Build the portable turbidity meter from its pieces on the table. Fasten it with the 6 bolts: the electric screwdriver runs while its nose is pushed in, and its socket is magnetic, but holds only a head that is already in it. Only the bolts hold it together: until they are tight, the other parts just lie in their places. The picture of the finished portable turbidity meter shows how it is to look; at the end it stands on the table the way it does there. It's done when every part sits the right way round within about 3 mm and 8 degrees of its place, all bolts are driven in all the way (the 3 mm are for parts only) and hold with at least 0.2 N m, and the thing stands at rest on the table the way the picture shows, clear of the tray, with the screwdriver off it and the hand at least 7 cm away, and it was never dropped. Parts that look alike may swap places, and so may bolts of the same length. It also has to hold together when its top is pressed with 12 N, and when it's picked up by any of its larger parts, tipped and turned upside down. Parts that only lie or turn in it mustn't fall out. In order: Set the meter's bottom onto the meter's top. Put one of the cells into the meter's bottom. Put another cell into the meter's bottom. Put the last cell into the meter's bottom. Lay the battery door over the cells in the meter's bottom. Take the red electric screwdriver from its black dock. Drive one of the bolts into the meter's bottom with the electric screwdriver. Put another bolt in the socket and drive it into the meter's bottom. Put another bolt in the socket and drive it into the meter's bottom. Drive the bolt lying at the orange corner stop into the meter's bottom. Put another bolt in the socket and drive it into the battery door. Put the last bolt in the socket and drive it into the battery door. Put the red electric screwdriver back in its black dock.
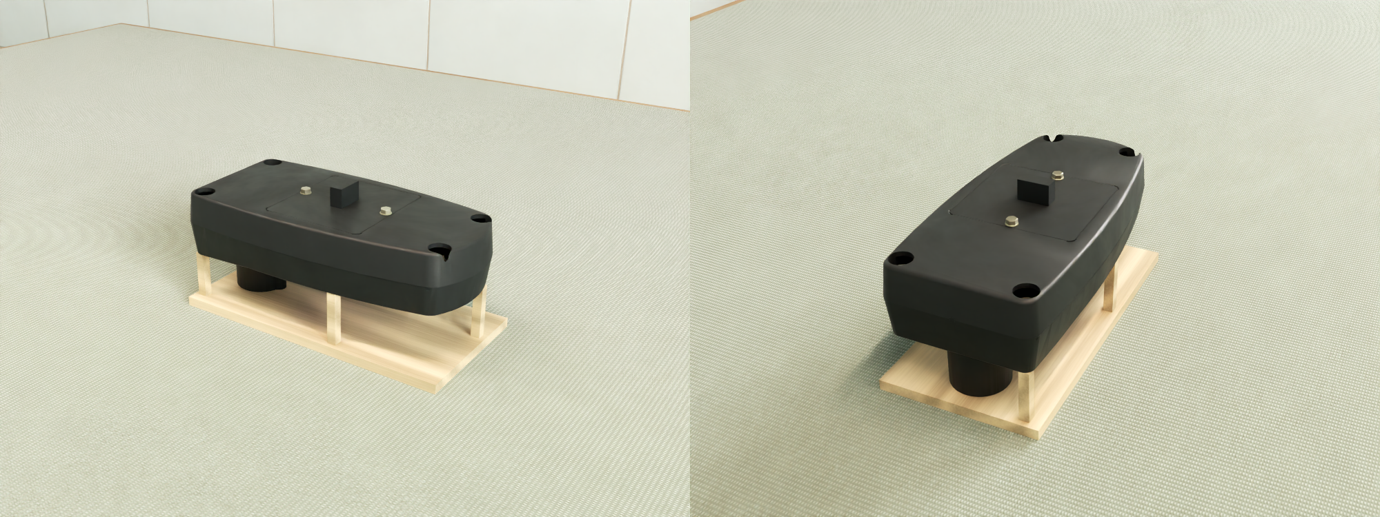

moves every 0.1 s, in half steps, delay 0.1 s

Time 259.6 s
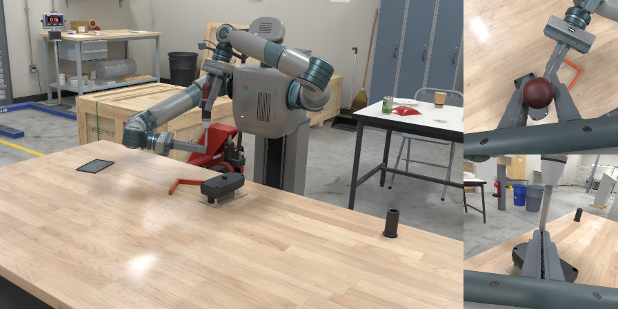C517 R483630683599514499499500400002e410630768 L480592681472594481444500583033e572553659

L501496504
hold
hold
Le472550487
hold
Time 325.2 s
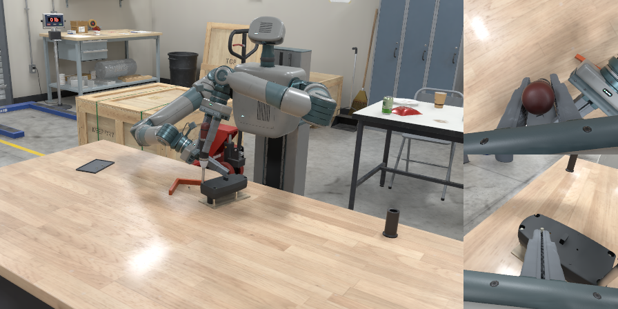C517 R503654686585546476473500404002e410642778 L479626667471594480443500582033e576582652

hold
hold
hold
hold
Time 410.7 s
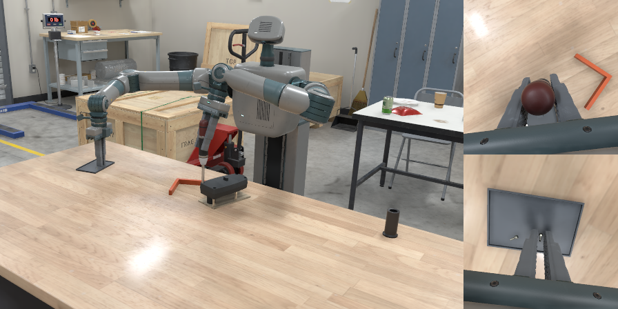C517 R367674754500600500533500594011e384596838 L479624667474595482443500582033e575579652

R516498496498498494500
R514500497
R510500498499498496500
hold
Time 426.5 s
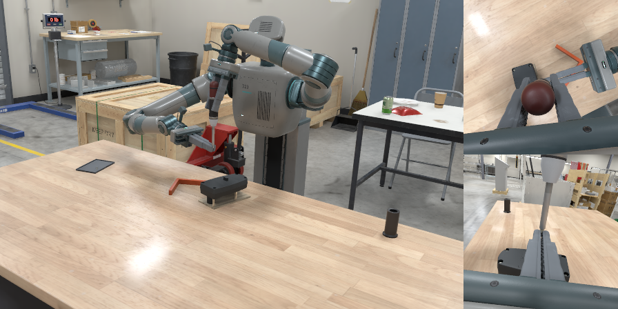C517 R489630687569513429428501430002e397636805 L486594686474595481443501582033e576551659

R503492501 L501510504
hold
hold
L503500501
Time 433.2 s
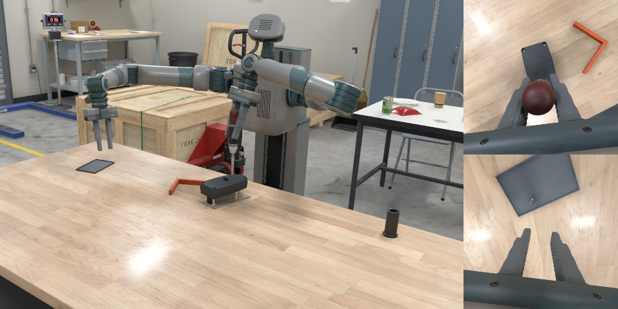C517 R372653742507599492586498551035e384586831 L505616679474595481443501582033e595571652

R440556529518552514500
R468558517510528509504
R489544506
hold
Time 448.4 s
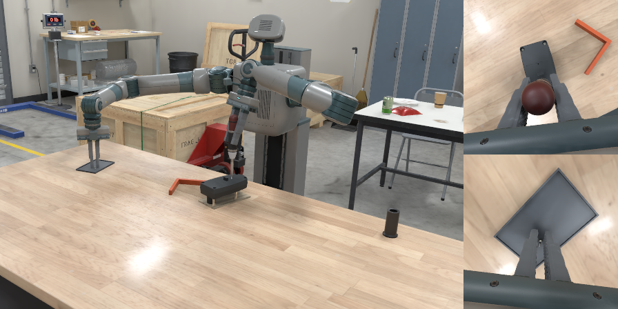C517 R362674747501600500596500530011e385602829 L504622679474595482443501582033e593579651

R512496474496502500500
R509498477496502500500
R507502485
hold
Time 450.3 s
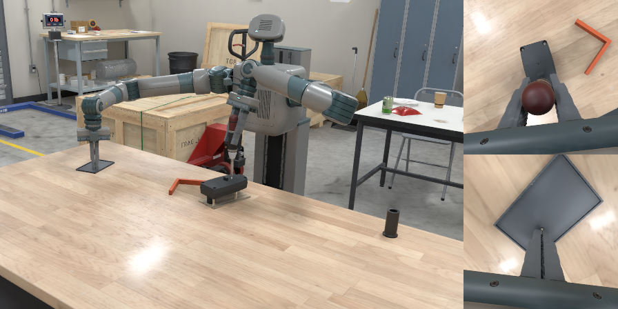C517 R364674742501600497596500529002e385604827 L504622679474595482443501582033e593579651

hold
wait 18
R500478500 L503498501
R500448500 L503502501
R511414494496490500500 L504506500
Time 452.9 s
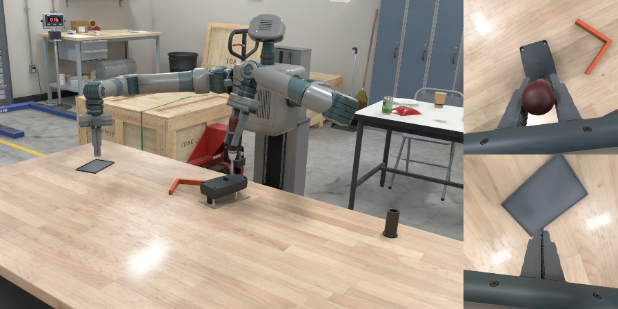C517 R371656739504600491588501547002e384598828 L504623679474595481443501582033e594580651

R614464450471416498500
R615476448470414501500
R616480450467414502500 L503506501
R616482450465416505500 L503506501
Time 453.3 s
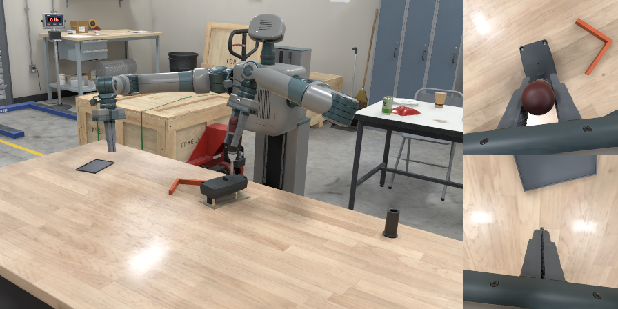C517 R389651731511597479556512582002e384600829 L504623679474595481443501582033e594580651

R616482450464416507500
R614480450462418512500 L503506501
R614478450461418515500
R615480452460420517500 L503506501
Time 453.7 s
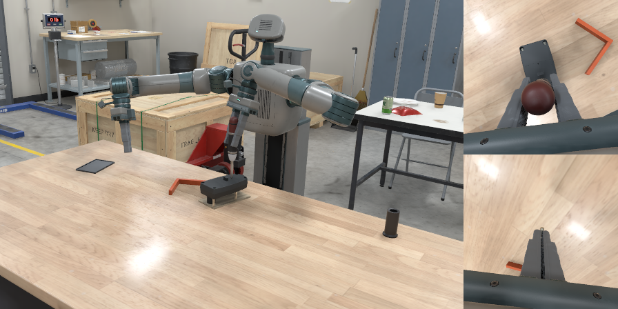C517 R407648722518592466512532594002e385603828 L504624679474595481443501582033e594580651

R615480452458420518500
R616480450457422521500e505520479
R616478450454424524500 L504506500e499512498
R618476449452426527500
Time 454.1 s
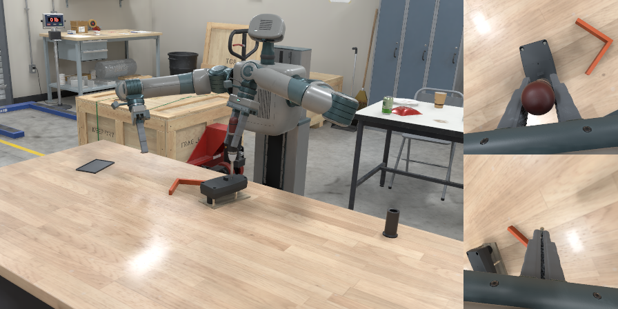C517 R426645714526585454467552579002e385606825 L504624679474595481443501582033e594580651

R616478452451428529500
R616478452450430532500 L503506501
R615478454449434534500e509528456
R615480454448436537500
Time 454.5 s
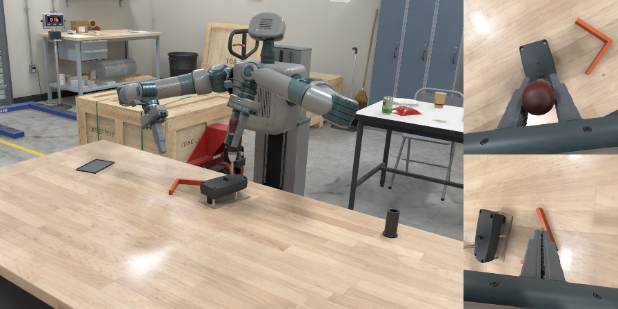C517 R444642706532576443432560542002e387610819 L504624679474595481443500582033e594581651

R615480454447438540500
R615480454445440540500 L503506501
R616478456444442543500e518530440
R613478455442444545500
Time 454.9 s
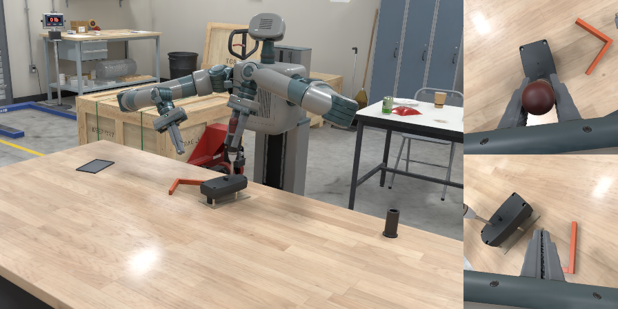C517 R463639698537565434412548498002e389615809 L504624679474595481443500582033e594581651

R614478450441448548500 L503506501
R612490447443452547500 L503508501
R613500442446458544500e538546415
R601522440458468535500
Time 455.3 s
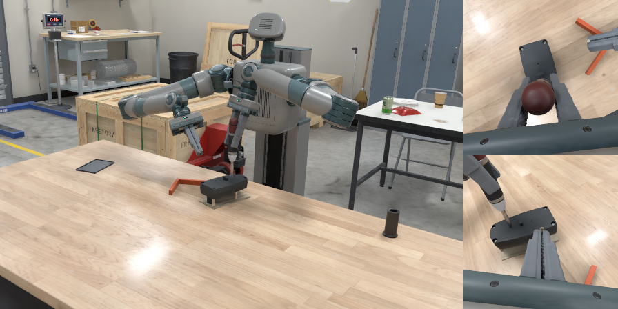C517 R481637690541553426409516461002e394621796 L504624679474595481443500582033e594582651

R583542436471478524500
R563558435483488513500 L503506503
R547570437491494505500 L503508503
R531566452e537546469
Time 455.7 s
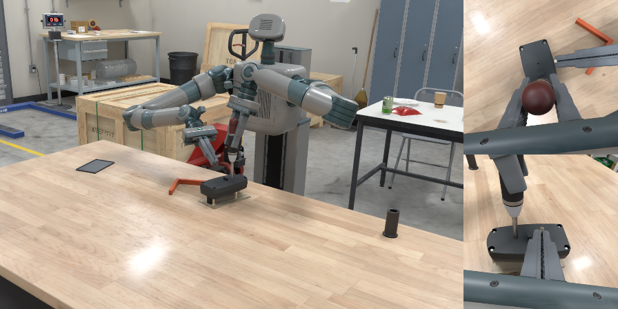C517 R494647678544547423413501451002e402631785 L505625679473595481443500582033e594582651

R517558472
R508542486
R502530495
R501516497
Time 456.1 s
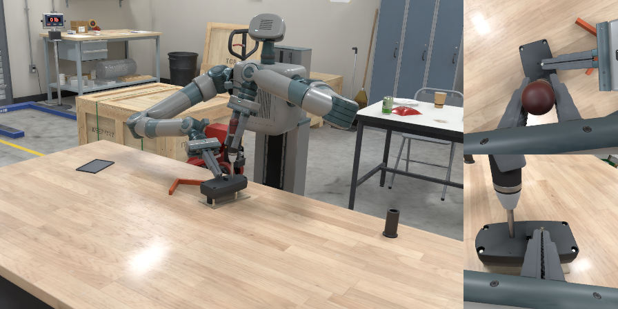C517 R495654675544547423413500451002e405636784 L505625679473595481442500582033e594582651

R500508500
hold
L503508501
hold
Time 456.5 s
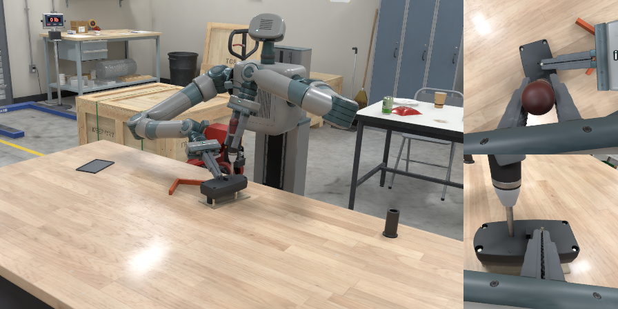C517 R495654675544546423413500451002e405637784 L505625679473595481443500582033e594582651

hold
hold
hold
L502508499
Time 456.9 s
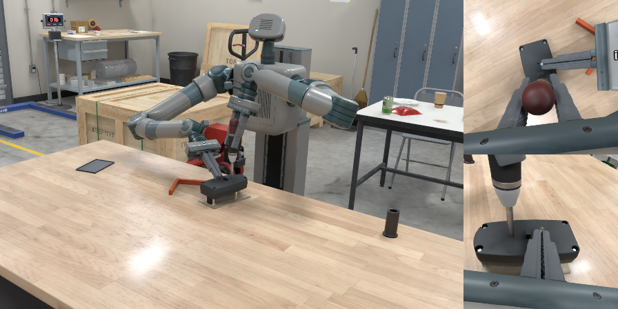C517 R495654675544546423413500451002e405637784 L505625679473595481443500582033e594582651

hold
L503510501
hold
hold
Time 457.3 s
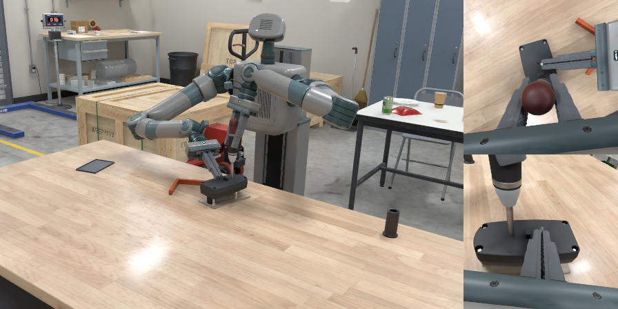C517 R495654675544546423413500451002e405637784 L505625679473595481443500582033e594582651

hold
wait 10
L503504501
L503496501
L503486501
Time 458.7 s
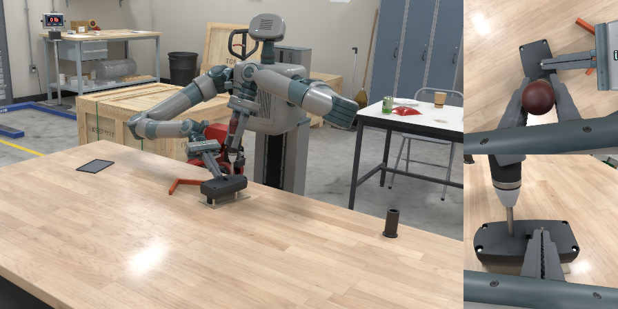C517 R495654675544546423413500451002e405637784 L505624679473595481443500582033e594582651

L503480501
L503474501
R501504502 L503462501
R500494500 L495444504
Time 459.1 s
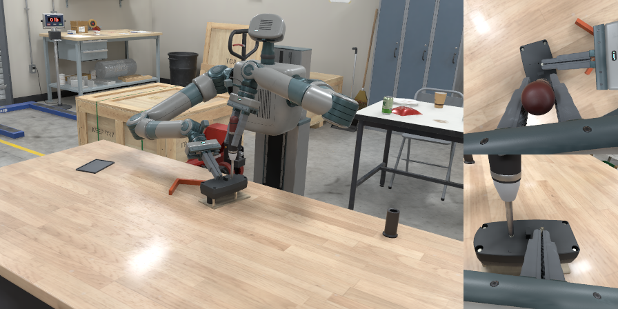C517 R495654675544546423413500451002e405637784 L505621679474595482443500582033e593580651

R499478503 L488426507
R495450508494494496500 L478398510e467434508
R489426521485486489500 L473378514e467406515
R481412539473474480500 L470368518e470390522
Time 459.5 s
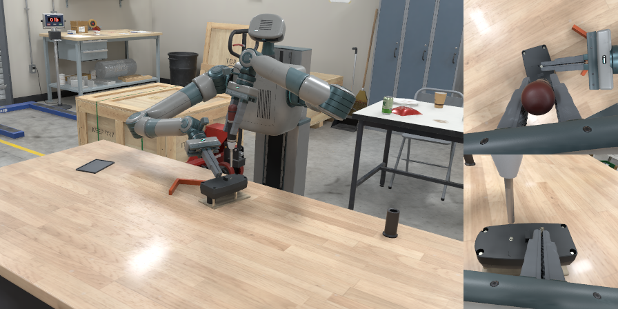C517 R494646676548542423415501447002e403633785 L501604680474595482443500582033e589570652

R476406554466466472500 L471368520
R474416555464468473500 L468386518e472406528
R476432543469474475500 L466404517e475414529
R482448532476480481500 L463420516
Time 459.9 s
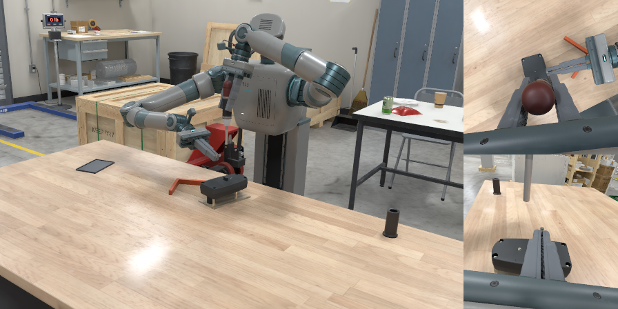C517 R491634684566520428426501433002e394622798 L496587682475595482443501582033e584553657

R483460523482488486500 L457446516
R486476514 L447490518e450482510
L447526518
L463542514
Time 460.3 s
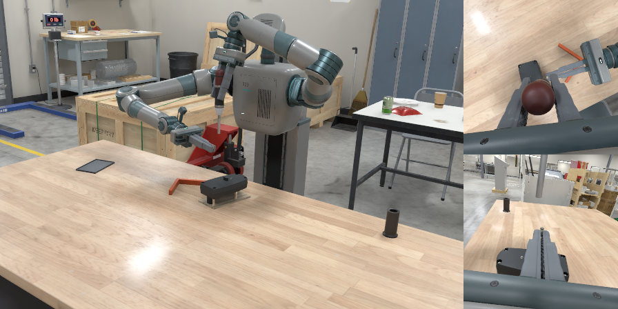C517 R488630686569513429428501430002e389608800 L489584685475595481443501582033e577547659

R503498503 L482536509
hold
L503506503
hold
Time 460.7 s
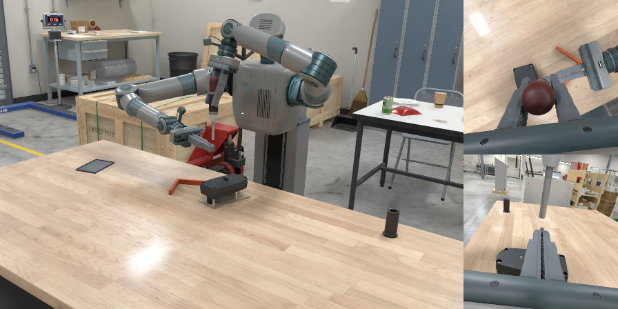C517 R488630686569513429428500430002e389608800 L486589685474595481443501582033e574550659

hold
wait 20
L501498502
L500504500
L497510499
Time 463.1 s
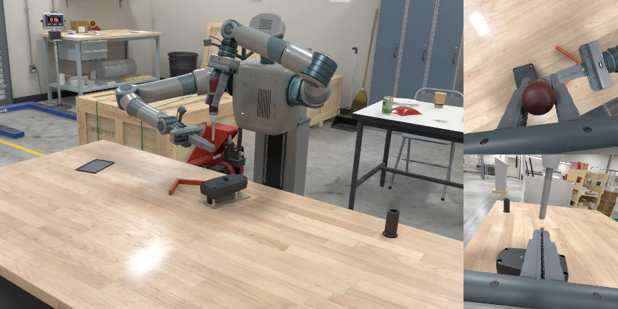C517 R488630686569513429428501430002e389608800 L486589685474595481443501582033e574550659

L500514500
L500512500
R503496503 L503510501
L503506501
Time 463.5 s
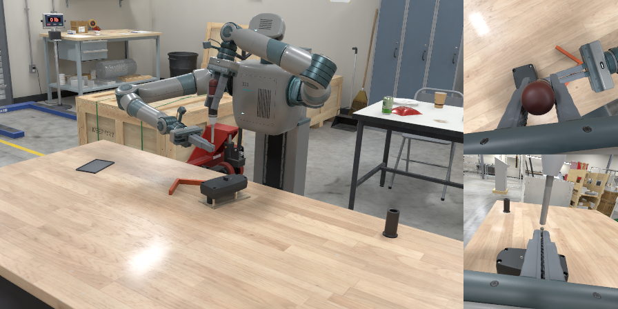C517 R488630686569513429428501430002e389608800 L486592685474595482443501582033e574552658

L503506503
L503510503
L503514503
R504496500 L501516502
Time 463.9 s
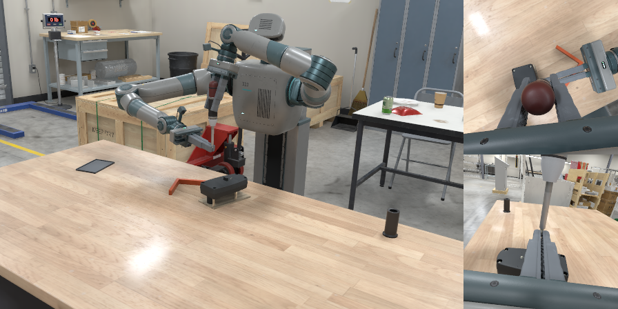C517 R488630686569513429428501430002e389607800 L486594685474595481443500582033e574553658

L501512502
hold
hold
L501500504
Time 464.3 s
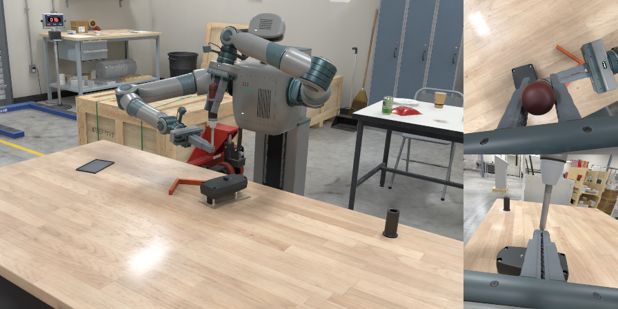C517 R488631686569514429428501430002e389607799 L486595685474595481443501582033e574553657

L503490503
L503486501
hold
hold
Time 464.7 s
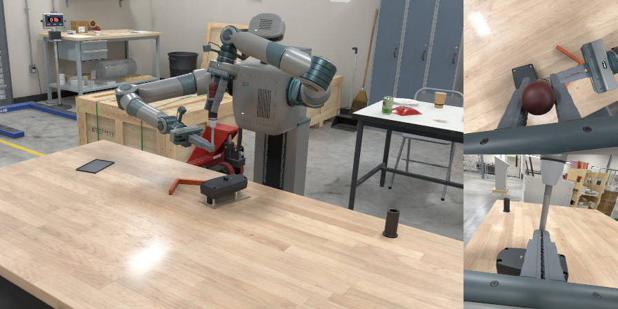C517 R488630686569513429428500430002e389607800 L486594685474595481443501582033e574553658

hold
L501496504
hold
Le472558487
hold
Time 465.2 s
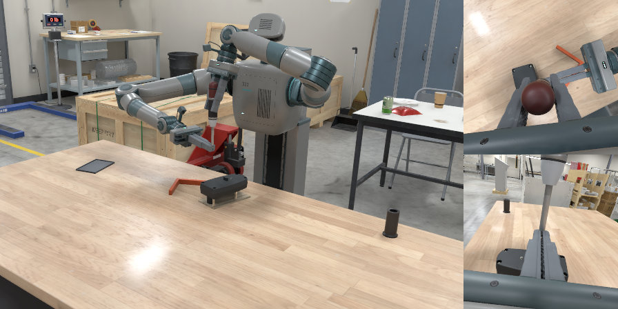C517 R488630686569512429428500430002e389608800 L486594685474595481443501582033e573554657

L503496501503500501500
hold
L503494503
R505500502500500500514
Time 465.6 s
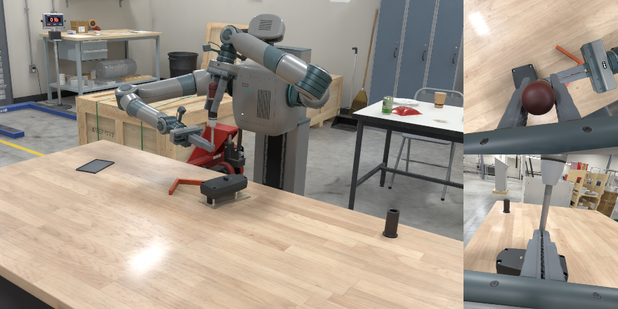C517 R488630686569512429428501430002e389608800 L486594685474595482443500582033e571560656

R503500503500500500508
hold
hold
hold
